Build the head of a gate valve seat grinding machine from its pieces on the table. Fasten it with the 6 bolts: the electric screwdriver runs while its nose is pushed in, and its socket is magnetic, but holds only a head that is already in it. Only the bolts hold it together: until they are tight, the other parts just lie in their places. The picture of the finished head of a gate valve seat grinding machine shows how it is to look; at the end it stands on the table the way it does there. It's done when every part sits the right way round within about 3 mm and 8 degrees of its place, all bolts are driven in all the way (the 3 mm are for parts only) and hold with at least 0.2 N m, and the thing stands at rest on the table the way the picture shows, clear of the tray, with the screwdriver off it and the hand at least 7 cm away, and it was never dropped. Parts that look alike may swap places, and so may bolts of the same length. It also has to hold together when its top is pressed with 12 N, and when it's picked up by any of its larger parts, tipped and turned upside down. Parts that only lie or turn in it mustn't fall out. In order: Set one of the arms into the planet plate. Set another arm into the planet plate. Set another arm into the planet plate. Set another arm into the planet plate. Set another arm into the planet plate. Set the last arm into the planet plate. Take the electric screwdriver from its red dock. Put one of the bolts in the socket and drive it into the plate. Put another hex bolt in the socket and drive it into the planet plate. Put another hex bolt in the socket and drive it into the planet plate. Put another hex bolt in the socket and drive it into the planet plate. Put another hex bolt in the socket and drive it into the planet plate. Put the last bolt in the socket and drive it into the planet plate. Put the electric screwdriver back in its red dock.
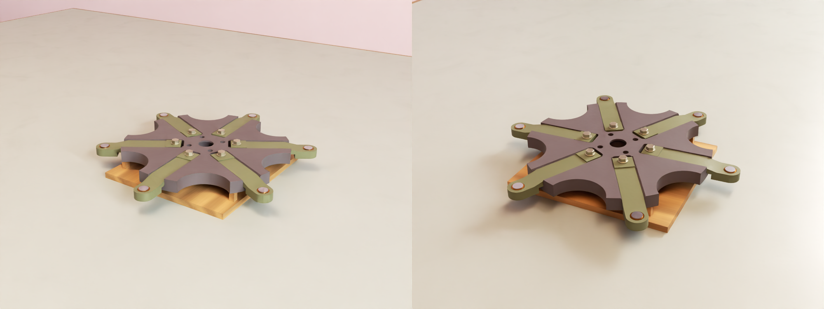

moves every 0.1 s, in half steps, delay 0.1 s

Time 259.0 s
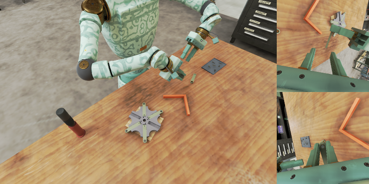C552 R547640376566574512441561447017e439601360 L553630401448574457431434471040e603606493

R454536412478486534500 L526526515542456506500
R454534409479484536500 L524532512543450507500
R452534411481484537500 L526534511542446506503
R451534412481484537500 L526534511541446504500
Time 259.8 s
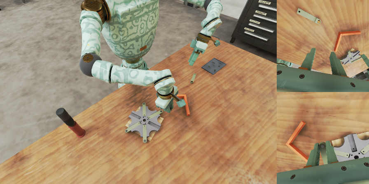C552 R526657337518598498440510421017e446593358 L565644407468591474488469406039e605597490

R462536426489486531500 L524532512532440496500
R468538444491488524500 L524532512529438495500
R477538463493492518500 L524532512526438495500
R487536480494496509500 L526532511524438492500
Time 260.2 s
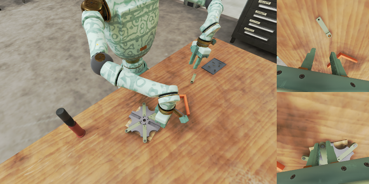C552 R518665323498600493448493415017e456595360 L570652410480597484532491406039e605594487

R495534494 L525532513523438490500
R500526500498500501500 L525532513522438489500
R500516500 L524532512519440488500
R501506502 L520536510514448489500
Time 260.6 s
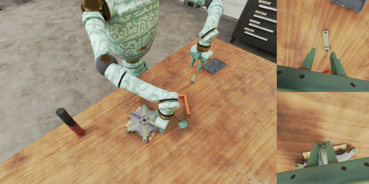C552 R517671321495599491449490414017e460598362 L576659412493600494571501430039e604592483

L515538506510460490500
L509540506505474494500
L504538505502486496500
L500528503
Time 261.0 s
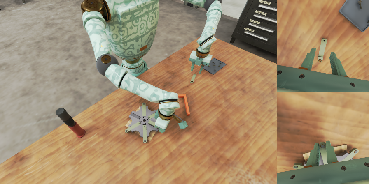C552 R517672321495599491449490414017e460599362 L579668413499600500587501451039e602594480

L500518500
L500508500500500500500
hold
hold
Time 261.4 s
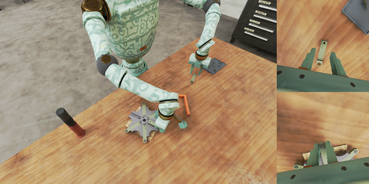C552 R517672321495599491449490414017e460599362 L579671413500600500588500452039e602596479

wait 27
R498502501 L498506501
R498504501 L498514501
R498504501500500503500 L498524501
R500504500 L500528500
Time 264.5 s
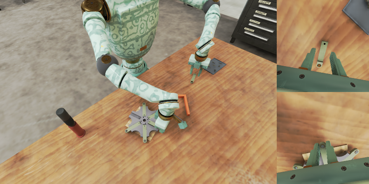C552 R517673321495599491449490414017e460599362 L579673413500600500588500452039e601597479

L501526502
R500502503 L498520501497500500500
R500500503503500498500 L498510501
R500500503506500495500
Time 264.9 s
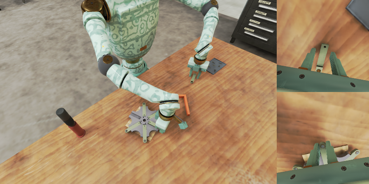C552 R517674321494599491449489414017e461599363 L579679414500600499588500452039e600601479

R500500503508500494500
R500502503510500493500 L500500500500500500461
R501504502508500494500
R501502502508500497500
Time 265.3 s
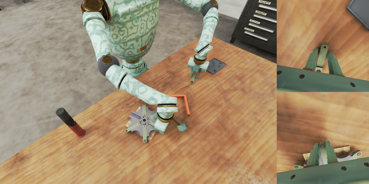C552 R517674321499600498449497414017e461600363 L579679413500600499588500452017e600601479

hold
R500498500
hold
hold
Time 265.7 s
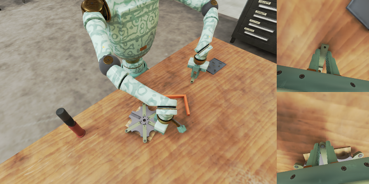C552 R518674321500600500449500414017e462600363 L579679413500600499588500452017e600601479

hold
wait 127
L500494503
R498500501 L500484503
R498502501 L497470500498502501500
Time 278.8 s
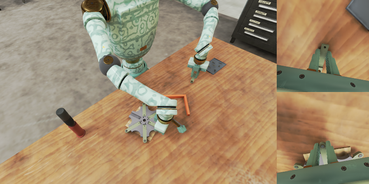C552 R518674321500600500449500414017e462600363 L579678414500600499588500452017e600601479

R498502501 L495454496495504506500
R498500501 L490446490490510513500
L484446485480518523500
R498500501500500500515 L474452479470524530500
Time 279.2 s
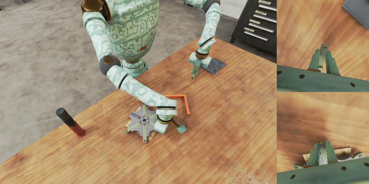C552 R517675321500600500449500414017e462601363 L577669412493600493585503447017e602597482

R498498501500500500514 L469460476459530536500
L467462473453532538500
R501498502 L468462471449532539500
R501494502 L468460471445530537500
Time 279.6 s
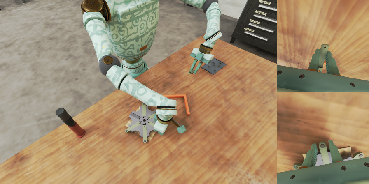C552 R517675321500600500449500414031e462601363 L571660406463588469569504428017e605601492

R500486500 L469460473444526535500
R500472503500498497500 L469458473441524532500
R502458509502494496500 L471456475439520532500
R505450516506488491500e468474484 L470456477437518530500
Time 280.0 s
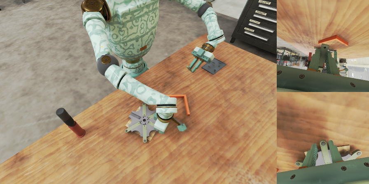C552 R518671322501600500450501413031e460600362 L564651400437557448554486417017e602611500

R510448530511478482500 L472456476436514528500
R514454545517468472505 L472458476439508526500
R516462558519458465500 L469464476447506523500
R518466564520454460500 L468474474458504517500
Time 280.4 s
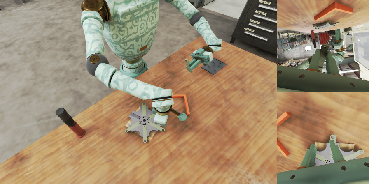C552 R520660329515598510469515406036e451596359 L558642395424517438552459425017e592626501

R522468566517452457500 L468484474471502512500e451540472
R522468566515454454500 L471490479485500506500
R522466566513456450500 L479496486
R522464566509458446500 L487498490
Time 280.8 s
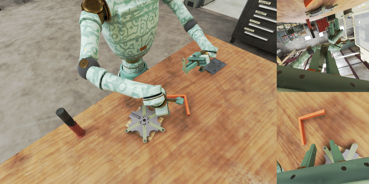C552 R525653343539587531510529405036e441600359 L552638390422500437554450433017e583634496

R522464566506460445500
R520464565504464442504
R520464565502466440500
R518462564500470440497
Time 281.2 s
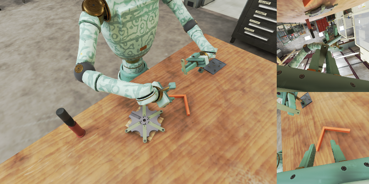C552 R529646357559565548547520414040e433607362 L551638389422500437554450432017e582634495

R520462563496474438500
R519462561494478436500
R517460562494480436500
R517460562493484435500
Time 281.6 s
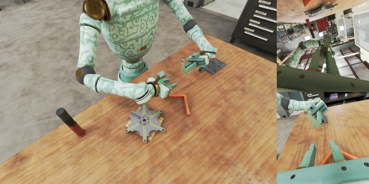C552 R533637370572536559566490425038e428618369 L551638389422500437554450432017e582634495

R517460562493488435500
R519464558494492442500
R525472553495496454500e519546541
R528480547497498467500
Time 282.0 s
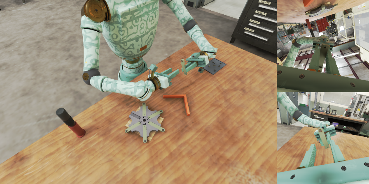C552 R537629383577506564560458432038e429630378 L551638389422500437554450432017e582634495

R529488538498500481500
R526494528500500493500
R519498518
R510498510
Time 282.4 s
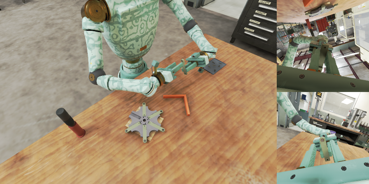C552 R543627390577497564555450433038e434636384 L551638389422500437554450432017e582635495

R504498505
hold
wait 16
R502500503
R509502508500500497500
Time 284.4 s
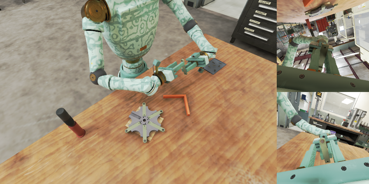C552 R544627391577498564555450433038e435636384 L551638389422500437554450432017e582635495

R515500514
R519500518
R519500518
R515500514
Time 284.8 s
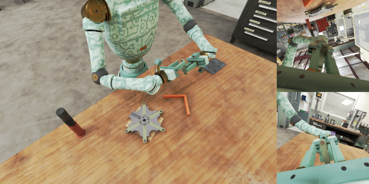C552 R547628394577496564554450433038e438637385 L551638389422500437554450432017e582635495

R509498508
hold
hold
hold
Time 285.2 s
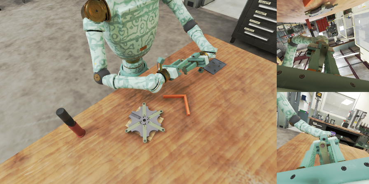C552 R549627396577496564554450433038e440638386 L551638389422500437554450432017e582635495

R500500500502500499463
hold
hold
hold
hold
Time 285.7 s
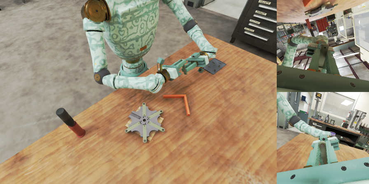C552 R549628396577496564554450432017e440638386 L551638389422500437554450432017e582635495

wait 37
L498498501500500500523
hold
hold
R498498501
hold
hold
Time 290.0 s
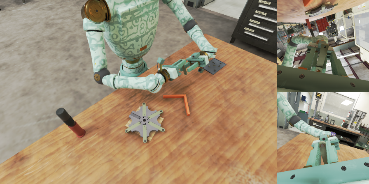C552 R549628396577496564554450432017e440638386 L551638389422500437554450432040e582635495

hold
R492500496 L506500505
R484500489497500500500 L514500512500500500503
R470504480488500501500 L528502524502500496500
R455512471480500503500 L544504535503500490492
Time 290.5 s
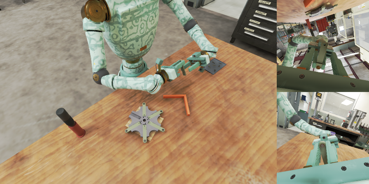C552 R547628394577497564554449433017e439638386 L553639391422501437554450432043e582634496

R439522463466496505500 L558512544505502476500
R426530456450492507500e442458464 L567520552509504463491
R419536453439488509500 L572524556515506451500
R415542451436486511500 L574532557518508441494
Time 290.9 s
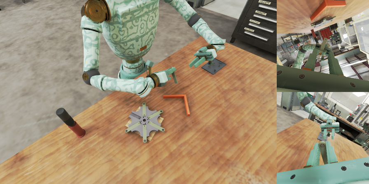C552 R533633385574520564558434453017e428632380 L567642401424521439542444428029e590629503

R415544451434480512500 L576534558519512435500
R414544450434476512500 L579536558520514434494
R414544450436472516500 L582536558523516435500
R413542451438468517500 L580534560524520436500
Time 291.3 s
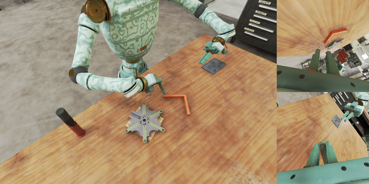C552 R515643374562555556568427497017e417622375 L584650413439563451507443418017e599617510

R413542448440464518500 L582534561528522438500
R412542446443462521500 L582534561530524440500
R410542445445460524500 L582534561530526444500
R409540446449456526500 L579534561532526446503
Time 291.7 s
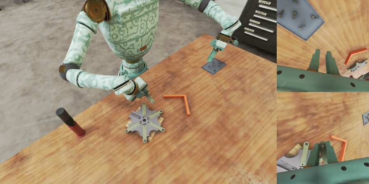C552 R496652362540583538571446545017e410614372 L602657427469592476471467410017e604608511

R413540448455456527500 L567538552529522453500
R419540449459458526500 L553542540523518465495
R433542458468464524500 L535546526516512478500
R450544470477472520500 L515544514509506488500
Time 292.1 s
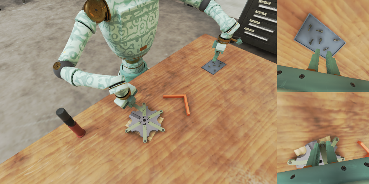C552 R478661351514597517558478578017e405610372 L616666437496600497452496412015e605606510

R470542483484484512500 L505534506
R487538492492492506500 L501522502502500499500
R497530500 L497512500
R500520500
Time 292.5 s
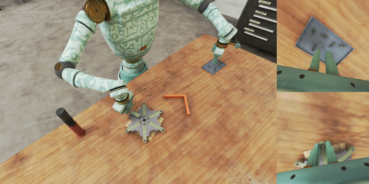C552 R473670348504599510550490586017e405612373 L617672438499600501451500413015e604609509

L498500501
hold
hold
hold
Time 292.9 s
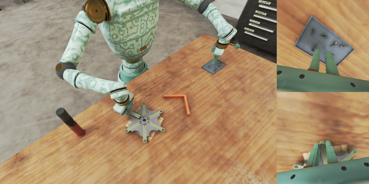C552 R473672348504599509550490586017e405613374 L617673438499600500451500413015e603609509

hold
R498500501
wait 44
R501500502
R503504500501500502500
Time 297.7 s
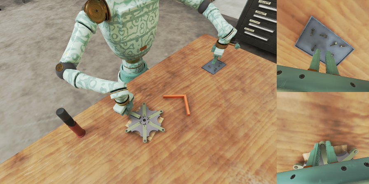C552 R472672348504599509550490586017e405613374 L617673438499600500451500413015e603609509

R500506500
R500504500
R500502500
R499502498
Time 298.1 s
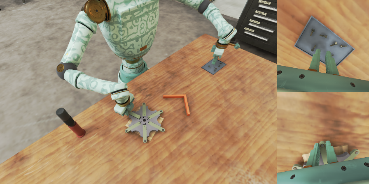C552 R473673348503599510550490586017e406614374 L617673438499600500451500413015e603609509

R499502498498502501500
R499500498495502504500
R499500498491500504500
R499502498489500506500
